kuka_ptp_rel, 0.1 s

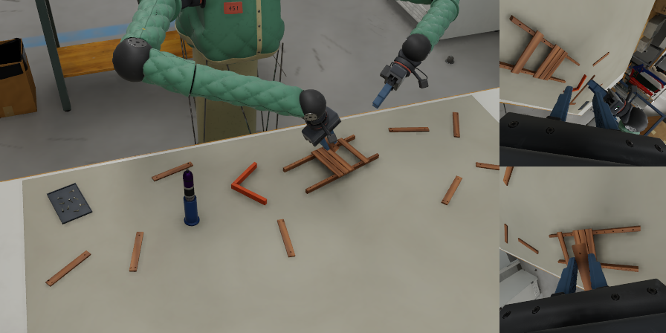R joints 98 25 -107 101 -67 54 46, 723 104 165, -14 43 -89, 30 -84 -45, 20. L joints 55 75 -55 124 103 -48 -94, 668 281 242, 32 -70 -64, 59 -38 71, 36. Torso joints 631. Base. Camera 1988 -551 1357, -70 22 -68, 29 96 1

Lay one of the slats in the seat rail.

R: PTP_REL {A1 1.65, A2 -3.37, A3 -3.34, A4 0.46, A5 -4.24, A6 1.08, A7 5.64}
R: GRIP(15.8)
L: PTP_REL {A1 -0.14, A2 1.61, A3 -0.44, A4 0.27, A5 -1.09, A6 -2.74, A7 2.06}
